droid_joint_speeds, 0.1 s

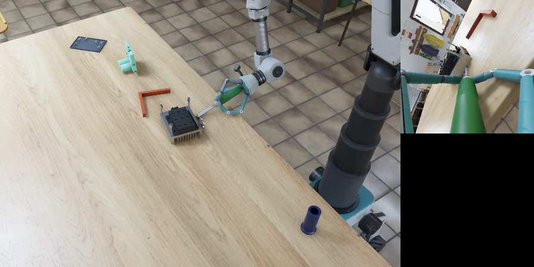R joints 30 65 -120 86 -68 -77 -18, 385 -419 27, 95 -7 -29, -29 3 -96, 22, tips 0 -17 165, 15 9 165, -15 9 165. Torso joints 485. Base. Camera 1102 575 1141, -38 -58 -72, -84 54 1

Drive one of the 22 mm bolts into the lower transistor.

[0.00, 0.00, 0.00, 0.00, 0.00, 0.00, 0.00, 0.96, 0.000, 0.000, 0.000, 0.000, 0.000, 0.000, 0.000, 0.000, 0.000, 0.000, 0.000, 0.000, 0.00]
